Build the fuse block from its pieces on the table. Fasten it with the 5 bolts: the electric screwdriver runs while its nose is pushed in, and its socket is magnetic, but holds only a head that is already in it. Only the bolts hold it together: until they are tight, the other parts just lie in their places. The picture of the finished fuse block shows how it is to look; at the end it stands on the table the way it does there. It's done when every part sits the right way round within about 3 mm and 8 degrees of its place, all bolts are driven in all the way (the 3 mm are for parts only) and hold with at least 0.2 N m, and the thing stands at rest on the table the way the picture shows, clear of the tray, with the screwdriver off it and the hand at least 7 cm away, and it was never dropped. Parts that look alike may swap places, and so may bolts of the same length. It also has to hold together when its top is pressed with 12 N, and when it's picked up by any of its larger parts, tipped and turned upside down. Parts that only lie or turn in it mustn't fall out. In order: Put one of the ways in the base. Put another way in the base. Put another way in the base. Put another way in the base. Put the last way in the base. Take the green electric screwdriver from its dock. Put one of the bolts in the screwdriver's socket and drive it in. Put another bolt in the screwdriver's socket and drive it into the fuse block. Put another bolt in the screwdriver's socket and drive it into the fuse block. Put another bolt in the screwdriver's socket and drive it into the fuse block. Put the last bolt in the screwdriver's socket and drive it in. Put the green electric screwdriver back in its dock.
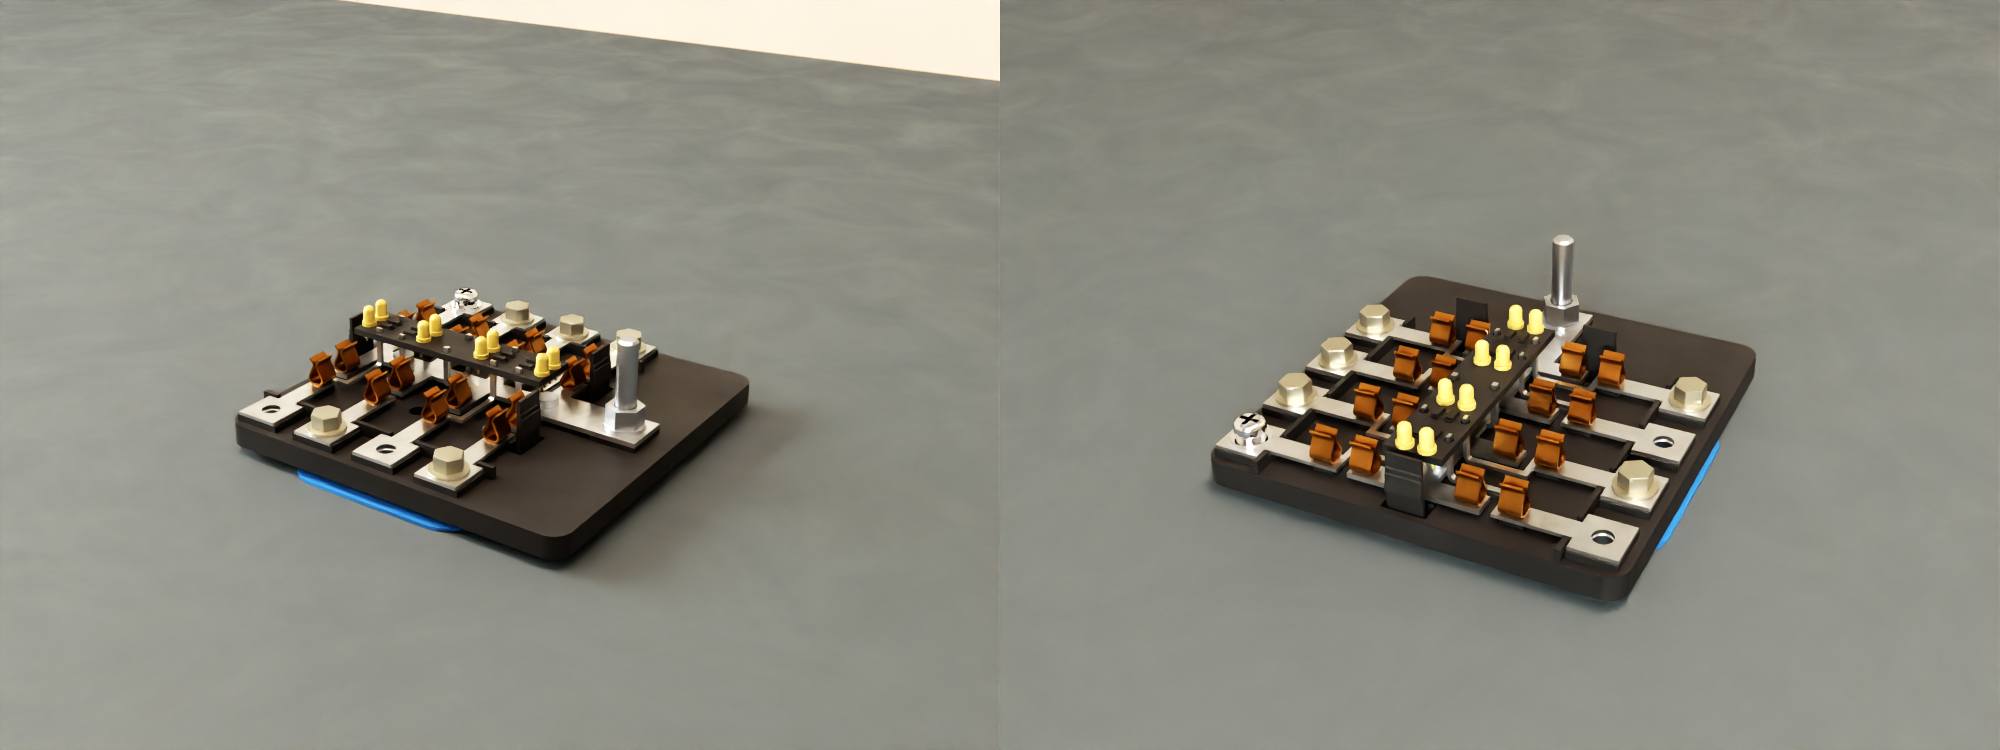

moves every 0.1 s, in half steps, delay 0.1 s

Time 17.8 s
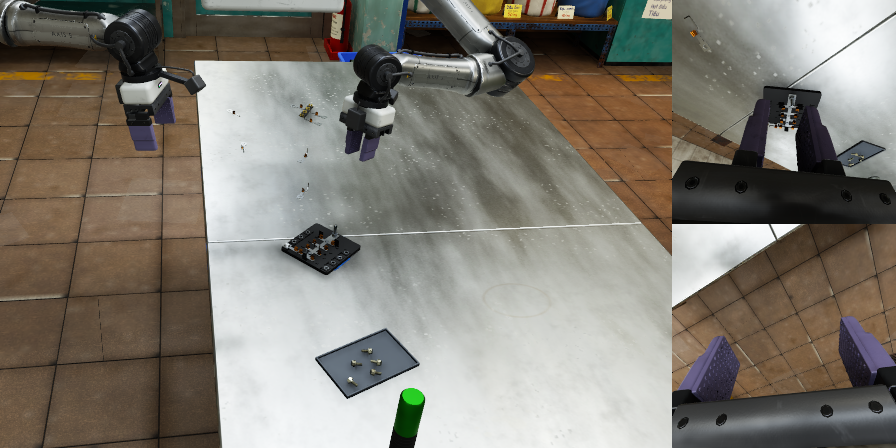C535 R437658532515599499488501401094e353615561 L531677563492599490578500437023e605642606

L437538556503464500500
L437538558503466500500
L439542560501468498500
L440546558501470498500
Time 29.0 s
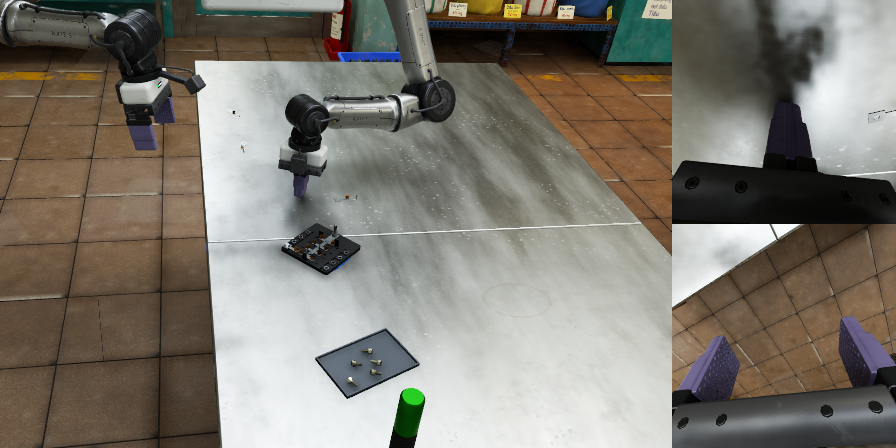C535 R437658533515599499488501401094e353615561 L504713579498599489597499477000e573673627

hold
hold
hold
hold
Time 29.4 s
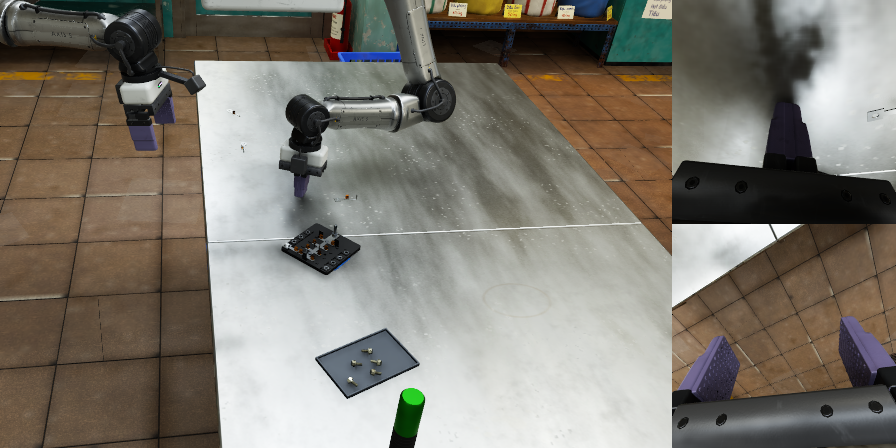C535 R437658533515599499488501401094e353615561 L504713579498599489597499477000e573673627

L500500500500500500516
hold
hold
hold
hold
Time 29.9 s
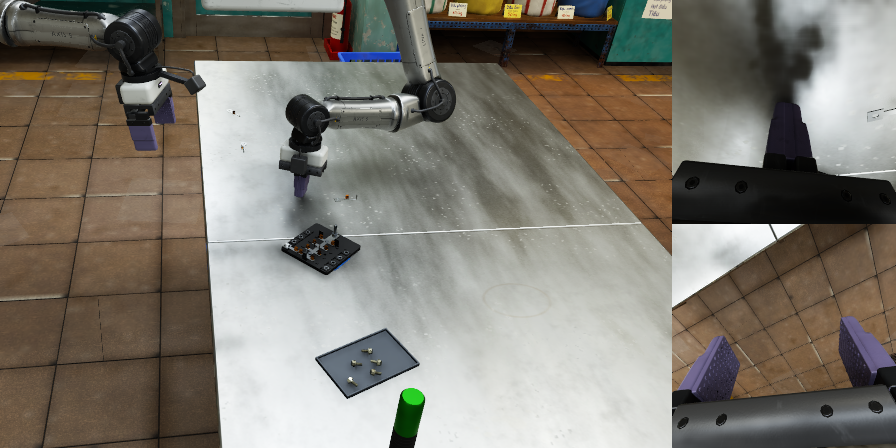C535 R437658533515599499488501401094e353615561 L504713579498599489597499477000e573673627

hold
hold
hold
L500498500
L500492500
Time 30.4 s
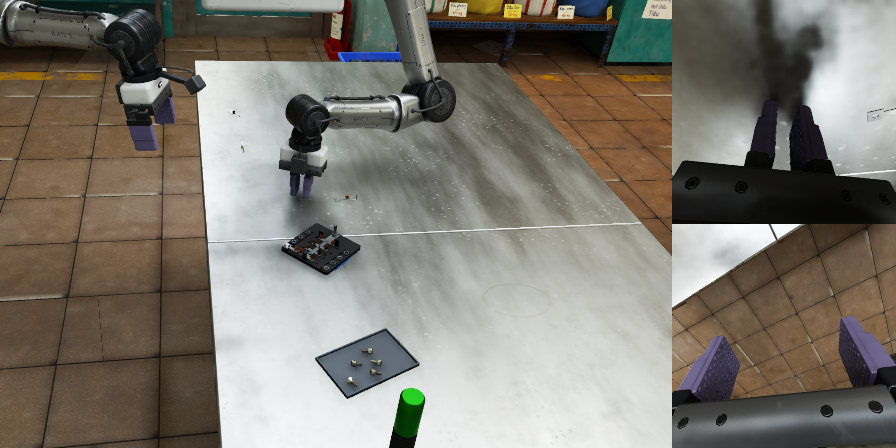C535 R437658532515599499488501401094e353615561 L504713579498599489597499477016e573673627

L500484500
L502474501
L503466507502500501500
L504462515
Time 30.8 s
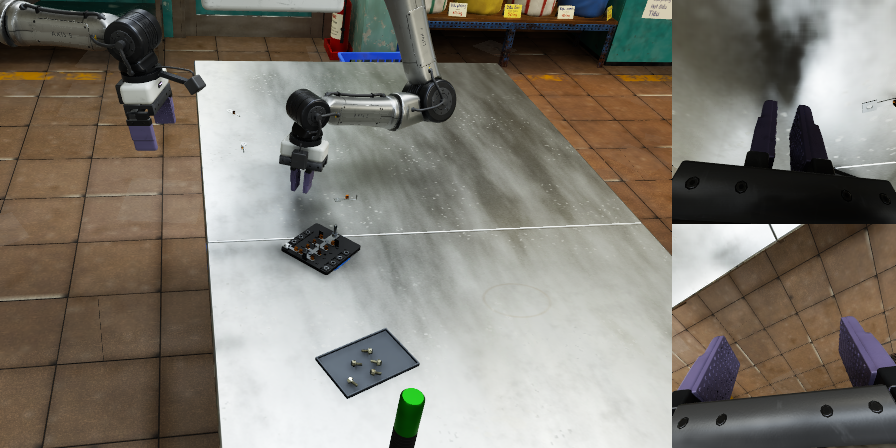C535 R437658532515599499488501401094e353615561 L504709579498599489597499477016e574673627

L506462523
L506468526
L504476522
L504486515
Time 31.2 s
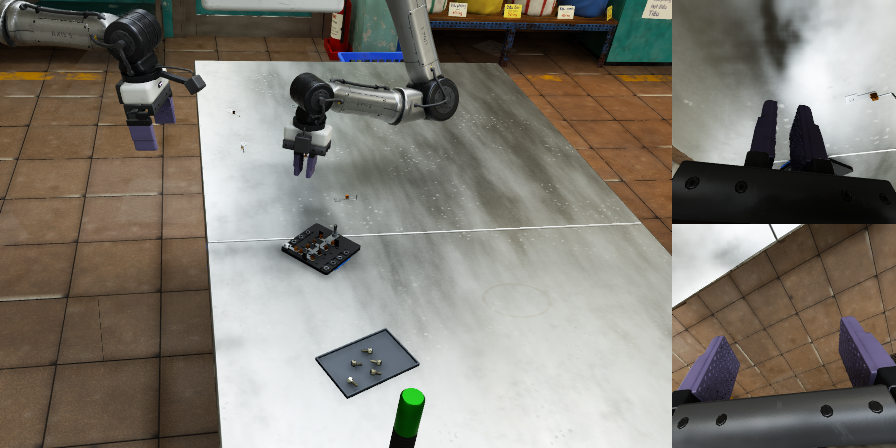C535 R437658533515599499488501401094e353615561 L505702584498599489597500477016e575672628

L501492508
hold
hold
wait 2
Le463520552
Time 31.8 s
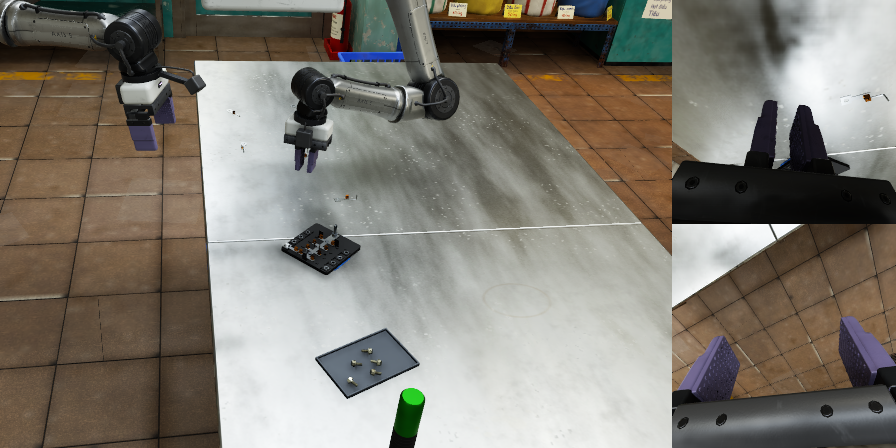C535 R437658532515599499488501401094e353615561 L505700585498599489597500477016e576672629

hold
hold
hold
hold
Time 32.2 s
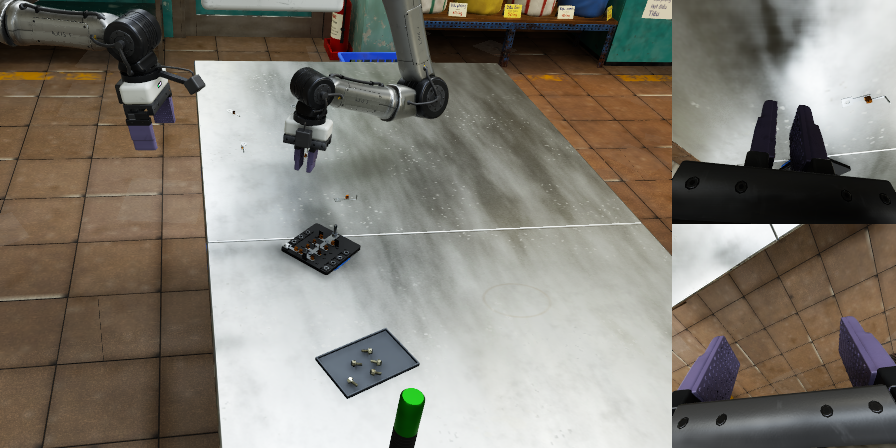C535 R437658533515599499488501401094e353615561 L505700586498599490597500476016e571674635

hold
L498500503
hold
hold
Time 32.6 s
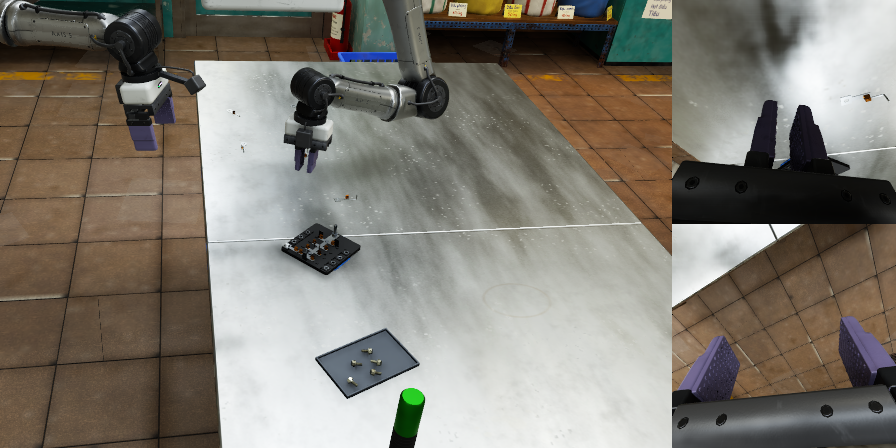C535 R437658533515599499488501401094e353615561 L505700585498599489597500477016e571674635

hold
hold
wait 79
L503498500500502500500
L512496496500508500500
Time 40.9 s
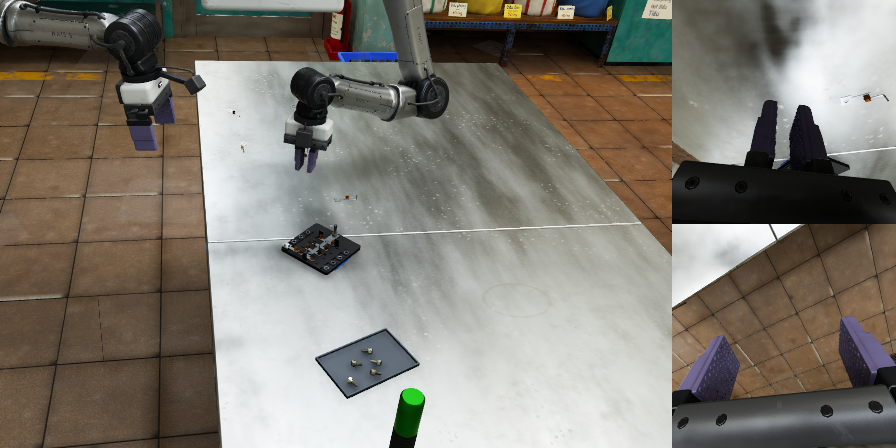C535 R437658533515599499488501401094e353615561 L506700585498599489597500476016e571674635

L526492494500518500500
L540488492500536500500
L551486490502554501500
L560484488502570501500
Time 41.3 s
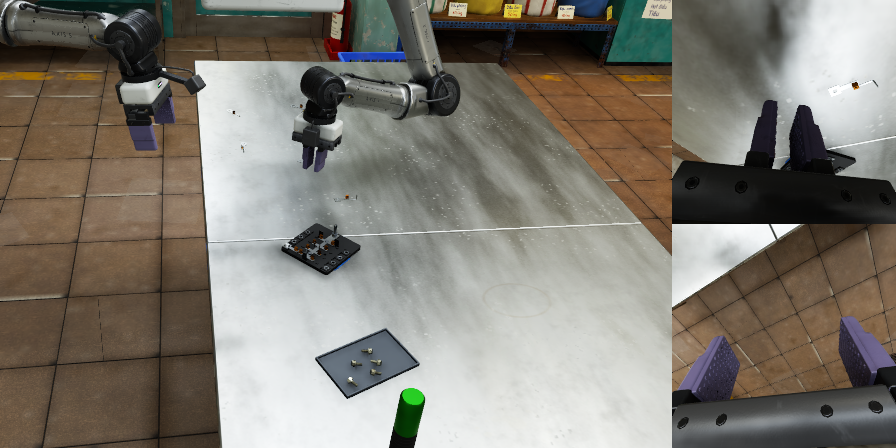C535 R437658533515599499488501401094e353615561 L511698584496599490591500459016e577672634

L564486489500578500500
L566488490500580500500
L563494490500576500500
L557508489500564500500
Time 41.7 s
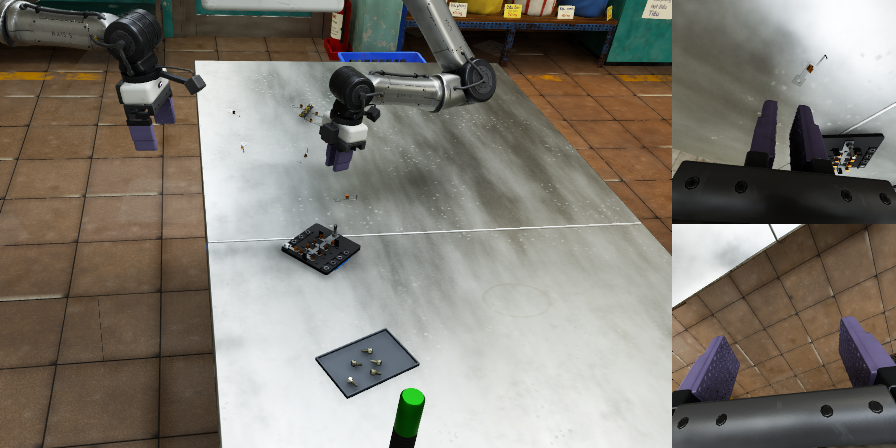C535 R437658533515599499488501401094e353615561 L524696582491599494557500418016e595660628

L543520491500546500500
L522524496502522501500
L507520497500508500500
L500512500
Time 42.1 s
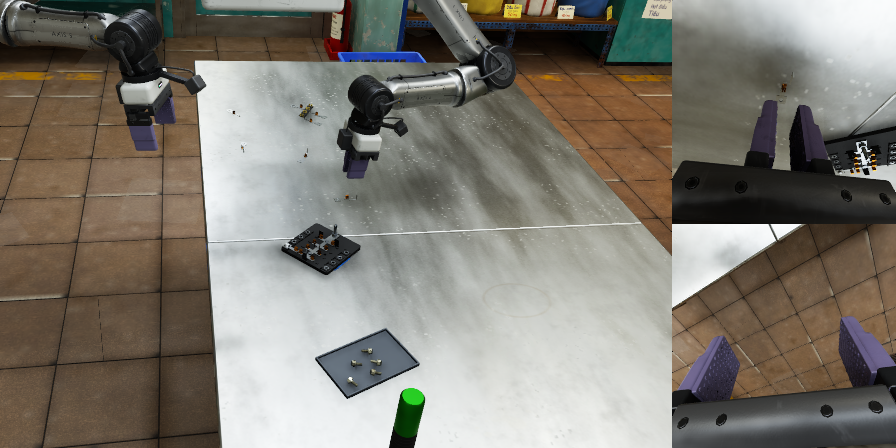C535 R437658533515599499488501401094e353615561 L532699580490599497532501405016e604652627

hold
hold
L500500500
hold
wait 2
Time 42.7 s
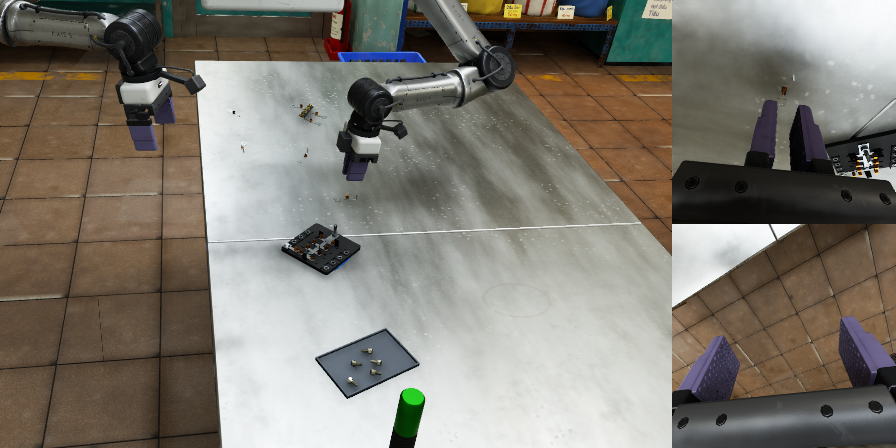C535 R437658532515599499488501401094e353615561 L532700580490599497532500405016e604652627

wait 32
L498502499
L486516495
L471532489
L466540489
L474538489
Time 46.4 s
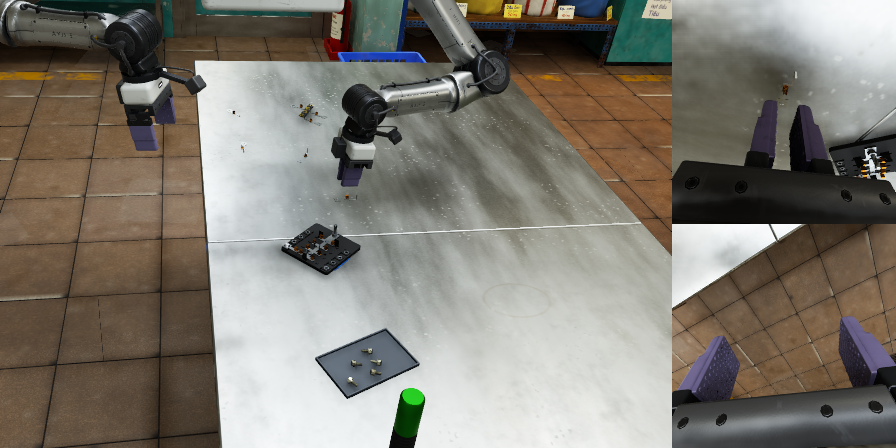C535 R437658533515599499488501401094e353615561 L528705579490599497532500405016e601655626

L487534494
L497530498
L500522500
L500516500
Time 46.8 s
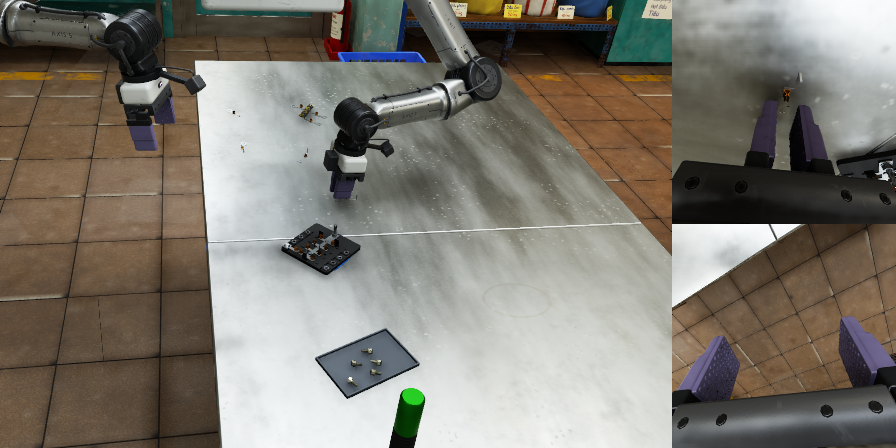C535 R437658533515599499488501401094e353615561 L525712577490599497532500405016e597658625

L500510500
L500504500500502500484
hold
hold
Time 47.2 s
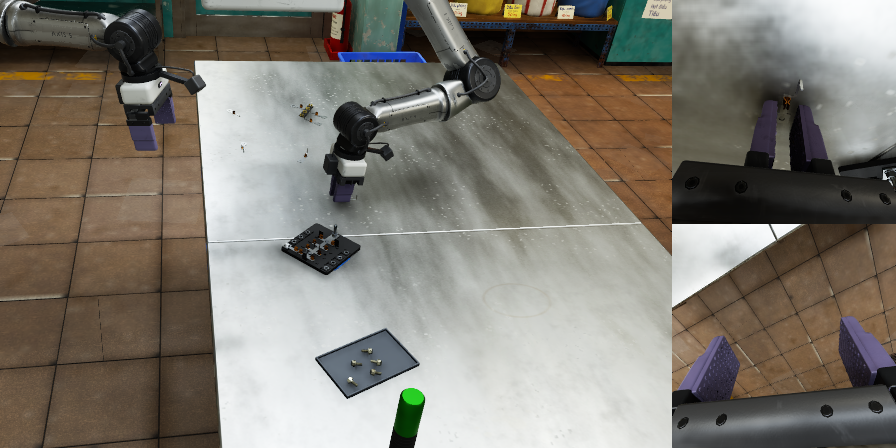C535 R437658533515599499488501401094e353615561 L525713577490599497531500405012e596659626

hold
hold
hold
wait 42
L500490500
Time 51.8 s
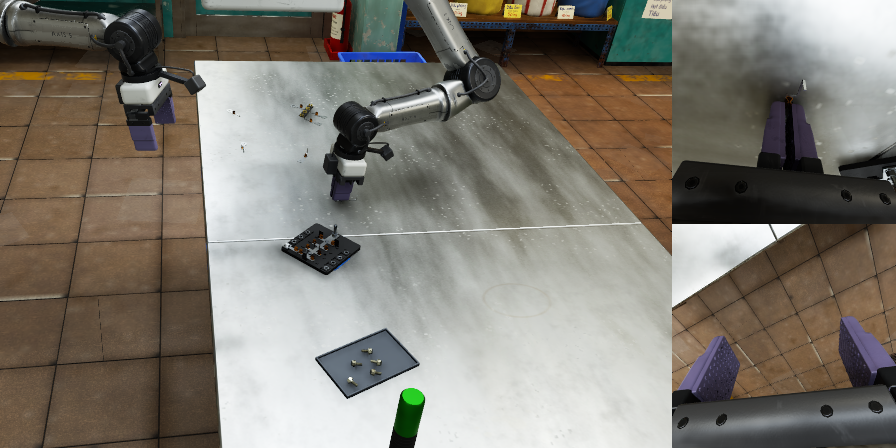C535 R437658532515599499488501401094e353615561 L525713577490599497531500405004e596659626

L500476500
L497454490500508500500
L493442478500516500500
L487444456500526500500
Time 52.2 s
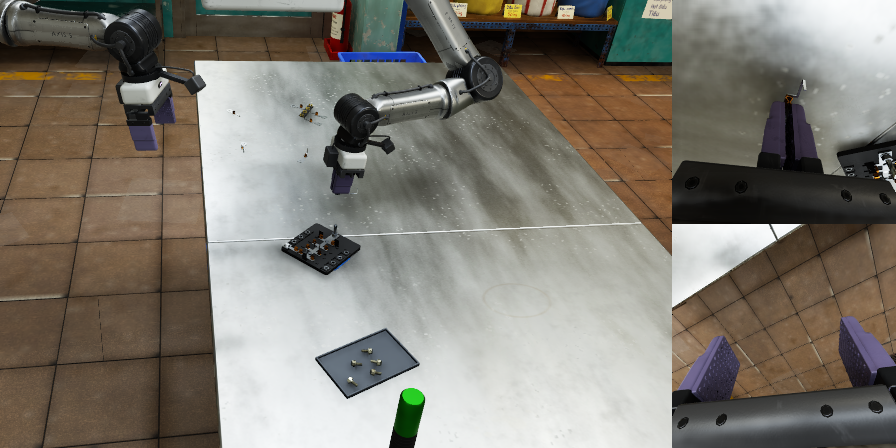C535 R437658533515599499488501401094e353615561 L525705576490599497526500403004e597657622

L479456439502534501500
L476470430503538500500
L477480432500538500500
L479488436500536500500
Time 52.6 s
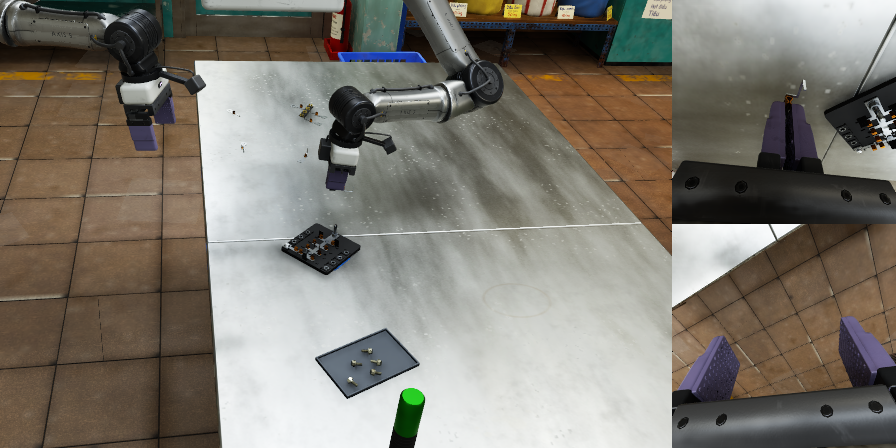C535 R437658532515599499488501401094e353615561 L521698564490599501504501400004e594655611

L479490439500536500500
L479490439500538500500
L479490439500538500500
L479490436500538500500
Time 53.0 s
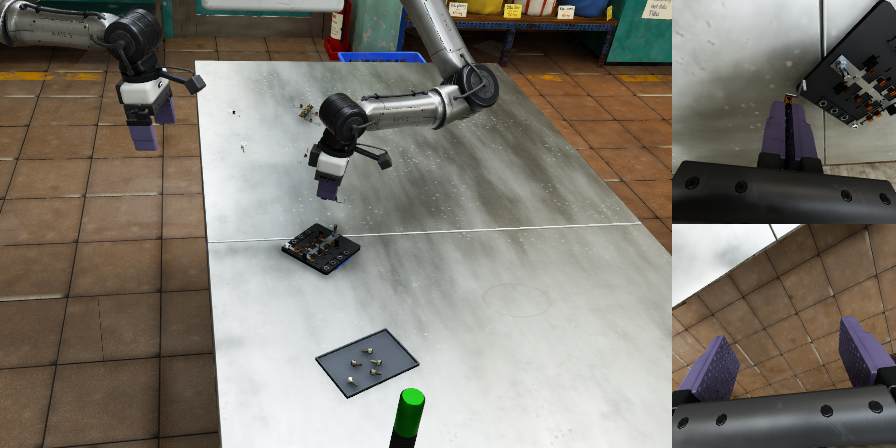C535 R437658532515599499488501401094e353615561 L516696550490599504475501403004e587652595

L478488433500538500500
L476490430499538502500
L475494428499536502500
L477508432500530500500
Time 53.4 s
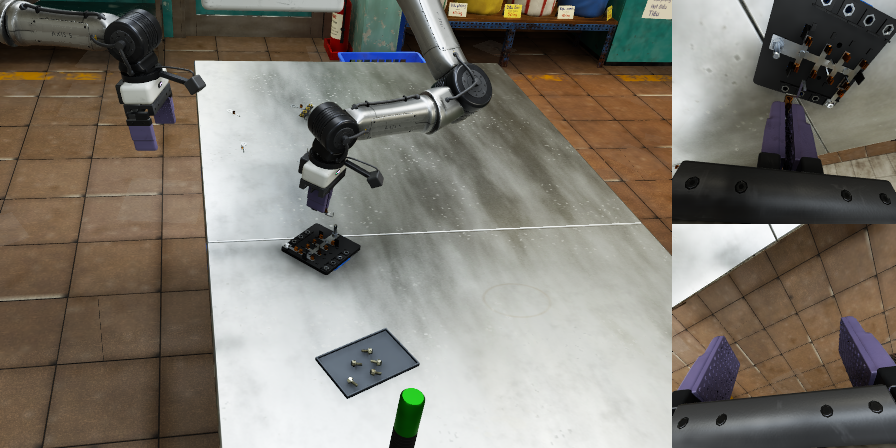C535 R437658532515599499488501401094e353615561 L512694538491599506453501412004e582649586

L480520442498524499500
L488528465
L496526488
L502518501500500500500
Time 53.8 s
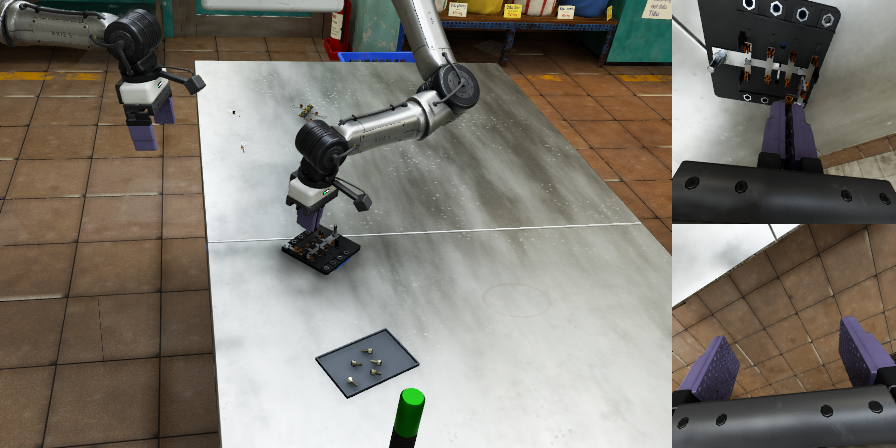C535 R437658532515599499488501401094e353615561 L508699528492599507441501419004e574647578

hold
hold
hold
hold
